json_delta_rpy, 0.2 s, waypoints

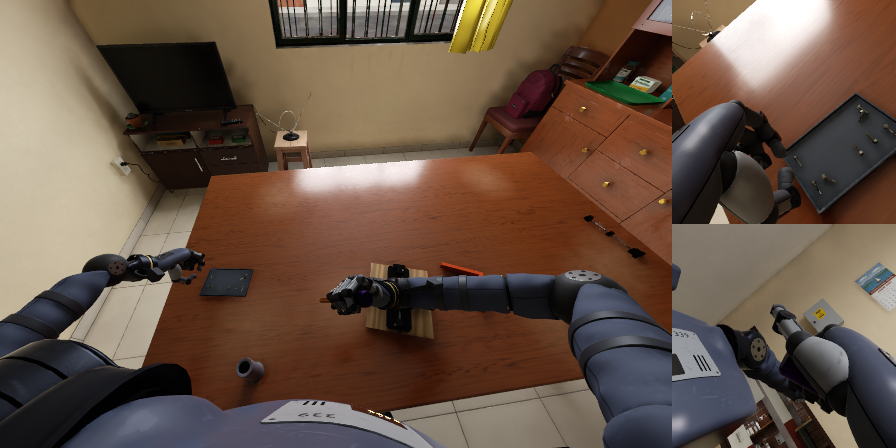R 244 15 296, -90 34 27, 44 66 61, 0, tips 65 96 78, 21 45 85, 5 41 81, -11 39 76, -29 45 75. L 378 486 67, -2 -19 -98, -100 9 0, 3, tips 18 -34 106, 18 -60 108, 7 -43 74, -10 -40 66, -21 -39 59. Base. Head 9 50. Camera 126 13 698, 63 10 -77, 16 -99 0

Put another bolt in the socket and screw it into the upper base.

{"right": {"position": {"x": 0.2, "y": 0.1, "z": 0.3}, "rotation": {"roll": 0.0, "pitch": -0.2, "yaw": 0.0}, "thumb": {"thumb_x": -0.6, "thumb_y": -0.6, "thumb_z": 1.3}, "index": {"index_x": 0.1, "index_y": -0.5, "index_z": -5.8}, "middle": {"middle_x": 0.1, "middle_y": 1.0, "middle_z": -5.4}, "ring": {"ring_x": 0.0, "ring_y": 0.9, "ring_z": -4.3}, "little": {"little_x": -0.1, "little_y": 0.1, "little_z": -0.9}}, "left": {"position": {"x": 3.4, "y": -17.3, "z": -1.2}, "rotation": {"roll": 0.1, "pitch": -0.5, "yaw": -13.5}, "thumb": {"thumb_x": -0.4, "thumb_y": 0.3, "thumb_z": 0.3}, "index": {"index_x": 0.9, "index_y": -0.5, "index_z": 0.2}, "middle": {"middle_x": 0.0, "middle_y": 0.0, "middle_z": 0.1}, "ring": {"ring_x": 0.0, "ring_y": 0.0, "ring_z": -0.3}, "little": {"little_x": 0.1, "little_y": 0.0, "little_z": -0.3}}, "base": {"forward": -0.1, "left": 0.0, "turn_left": 0.0}, "head": {"pan": -0.1, "tilt": 0.0}}
